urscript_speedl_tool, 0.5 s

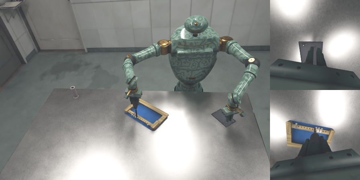R -119 1104 1099, -1 100 -1, -95 -1 31, 35. L 533 1232 991, 1 100 0, -96 1 -28, 11. Base. Camera 1282, -7 66 74, 99 11 0

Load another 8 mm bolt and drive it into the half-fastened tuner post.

speedl(in_tool([0.000, 0.000, 0.006, 0.00, 0.00, 0.00]), a=5) # right
rq_move(196) # right
speedl(in_tool([0.000, 0.000, 0.000, 0.00, 0.00, 0.00]), a=5) # left
rq_move(231) # left
set_base([0.000, 0.000, 0.000])
